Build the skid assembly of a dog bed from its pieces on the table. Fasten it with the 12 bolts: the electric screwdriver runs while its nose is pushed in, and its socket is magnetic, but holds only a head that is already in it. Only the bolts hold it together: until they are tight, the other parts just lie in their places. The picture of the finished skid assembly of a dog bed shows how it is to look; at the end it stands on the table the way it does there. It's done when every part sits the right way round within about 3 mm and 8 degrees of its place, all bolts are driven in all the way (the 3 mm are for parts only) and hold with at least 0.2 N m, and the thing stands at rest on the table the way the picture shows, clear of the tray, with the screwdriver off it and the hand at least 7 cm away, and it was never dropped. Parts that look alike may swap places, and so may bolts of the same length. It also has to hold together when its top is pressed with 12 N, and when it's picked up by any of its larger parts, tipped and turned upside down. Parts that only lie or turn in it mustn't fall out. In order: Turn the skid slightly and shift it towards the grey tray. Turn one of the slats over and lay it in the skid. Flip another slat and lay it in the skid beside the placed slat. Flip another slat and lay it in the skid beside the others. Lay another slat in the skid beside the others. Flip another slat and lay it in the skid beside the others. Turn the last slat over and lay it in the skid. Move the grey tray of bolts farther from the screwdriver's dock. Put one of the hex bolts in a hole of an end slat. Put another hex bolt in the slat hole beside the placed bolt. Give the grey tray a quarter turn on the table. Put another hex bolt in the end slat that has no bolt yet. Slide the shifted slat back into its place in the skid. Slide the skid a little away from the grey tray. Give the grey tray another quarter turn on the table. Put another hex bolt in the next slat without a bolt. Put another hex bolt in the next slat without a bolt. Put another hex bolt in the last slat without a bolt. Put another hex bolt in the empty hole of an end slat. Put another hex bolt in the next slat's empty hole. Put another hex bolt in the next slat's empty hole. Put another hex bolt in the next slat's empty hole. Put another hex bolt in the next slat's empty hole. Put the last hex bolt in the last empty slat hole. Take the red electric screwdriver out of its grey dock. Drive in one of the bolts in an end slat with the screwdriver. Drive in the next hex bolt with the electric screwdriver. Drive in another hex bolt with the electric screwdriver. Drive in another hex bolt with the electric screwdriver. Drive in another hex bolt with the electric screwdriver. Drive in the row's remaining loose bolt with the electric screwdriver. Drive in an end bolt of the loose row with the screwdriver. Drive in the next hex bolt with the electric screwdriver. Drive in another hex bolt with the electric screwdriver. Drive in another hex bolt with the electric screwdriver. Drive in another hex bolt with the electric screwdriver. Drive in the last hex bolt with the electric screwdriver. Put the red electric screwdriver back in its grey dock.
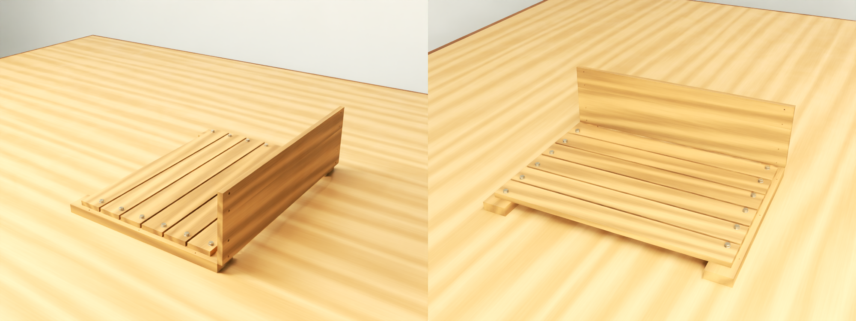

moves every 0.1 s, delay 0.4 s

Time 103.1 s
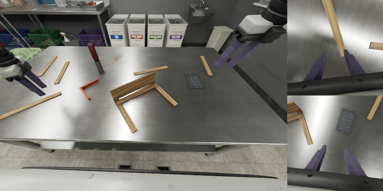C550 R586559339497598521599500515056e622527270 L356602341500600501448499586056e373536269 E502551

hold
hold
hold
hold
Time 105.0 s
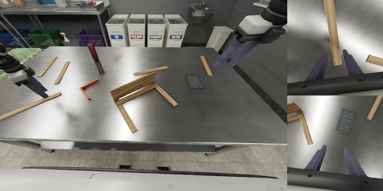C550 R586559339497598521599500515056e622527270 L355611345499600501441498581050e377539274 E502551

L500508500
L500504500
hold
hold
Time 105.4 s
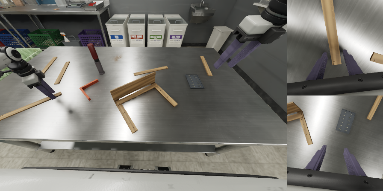C550 R586559339497598521599500515056e622527270 L358619348499600501441499581050e379542277 E502551

L500500500500500500470
hold
hold
hold
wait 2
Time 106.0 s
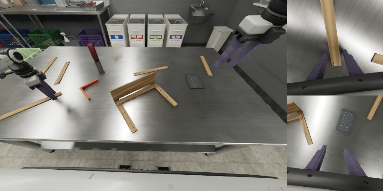C550 R586559339497598521599500515056e622527270 L358620348499600501441498581050e379543277 E502551

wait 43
L500499500
L500495500
L501489500
L506481500501500500500
L511473500502501499500
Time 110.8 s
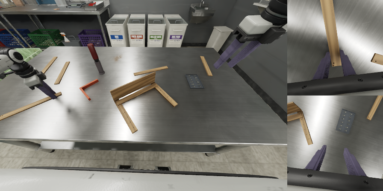C550 R586559339497598521599500515056e622527270 L358620348499600501441499581030e379543277 E502551

L518467499503503497500
L526464499504504495500
L533464500506505493500e489488483
Re500500500 L538465500507507491500
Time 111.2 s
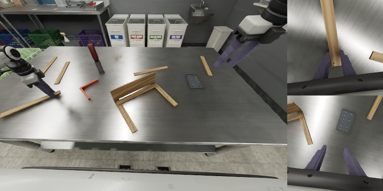C550 R586559339497598521599500515056e622527270 L360613348499600503442497581030e376540274 E502551

L540467500508508490500e491493485
R499500500500501500494e499503502 L541468501508508489500
R493496501500502503500 L543466502508508488500
R485496503498504507500 L544469501507508488500
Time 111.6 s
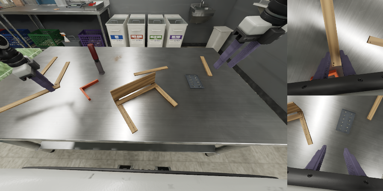C550 R586561339497598521599500515056e623529269 L372599348508599511447495585030e371538266 E502551

R474495505497507513504 L544469501507508488500
R463496503496510518500 L545469500508509488500
R456498500494512522500 L545470499508509487500
R451500499491514525500e497510504 L545471499507508487500
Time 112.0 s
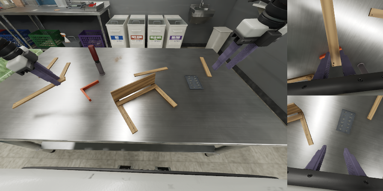C550 R583561340494598521599503513050e621530271 L391584348525595521457492590030e369536261 E502551

R451500497489515525500 L546471499506508487500
R454498496488515525500 L547470499506509486500
R457495495487514525500 L547471499506509486500
R460492494486513524500 L547472499506509486500e502500506
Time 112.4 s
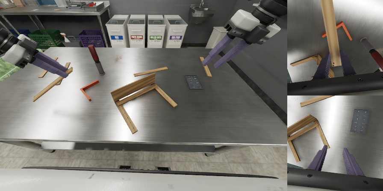C550 R566559341469594516595532495050e619533275 L411570347545585527467488594030e368535259 E502551

R464490494484512523500e502513498 L547472499505508485500
R467488495482512523500 L547471499505508484500e505503510
R470485497481512522500e500514497 L547472498504508484500
R473485497481510522500 L548473497504508485500
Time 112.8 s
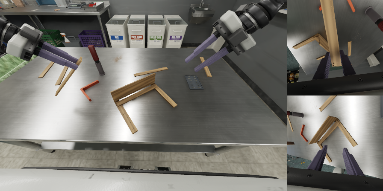C550 R545557339439578510572561467050e618540275 L431557346565571527477485596030e369536262 E502551

R477486498480509521500 L548476497504508485500
R481483500479508521500 L548475497503508484500
R484484501478507521500 L548475496503508483500
R487485504477507520500 L548476495503508483500e515511519
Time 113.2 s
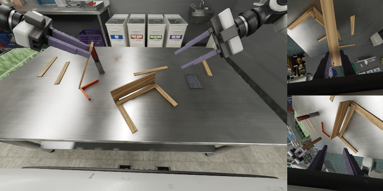C550 R531550337417555504541566438050e618544274 L452543345582552522485483597030e372536267 E502551

R489486505477506519500 L548478494501508482500
R489487505479505517500 L548481493501508482500
R486491506482503514500e491521503 L544487492501507485500e525529520
R482494505487502511500e487523506 L537491492500506488500e525531517
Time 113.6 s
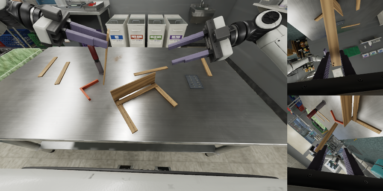C550 R523542337404527501513550414050e617551273 L473531343595530513493481598030e378541276 E502551

R477497503493501506500e486518507 L526497493500504492500
R474498501497501502500 L516499495500502495500
R475499501 L507500497
R478499501 L502501499
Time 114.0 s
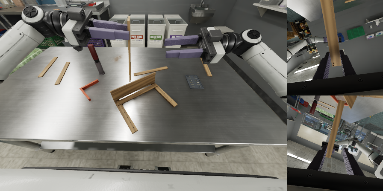C550 R517537340400504503498523403050e614559274 L493523340600506501500480598030e388551284 E502551

R484500501
R490500500
hold
R499500500
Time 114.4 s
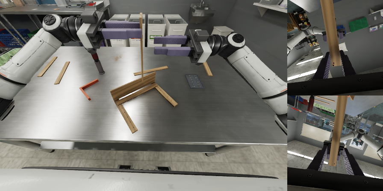C550 R506535341400501504497518402050e609561278 L499523338600499498501481598030e391554285 E502551

hold
hold
hold
hold
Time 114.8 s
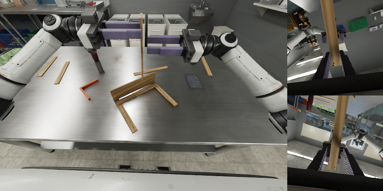C550 R502535341400501504496518402050e607561279 L499523338600500498501481598030e391554285 E502551

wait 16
R498500500
R496499500
R494499500
R492499500
R493499500
R495498499
R497499499
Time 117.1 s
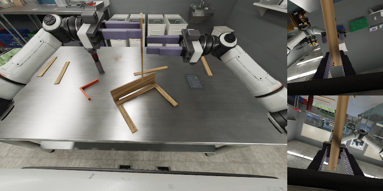C550 R501535341400501504496518402050e607561279 L499523338600500498501481598030e391554285 E502551

R499500500
hold
R500500500500500500476
hold
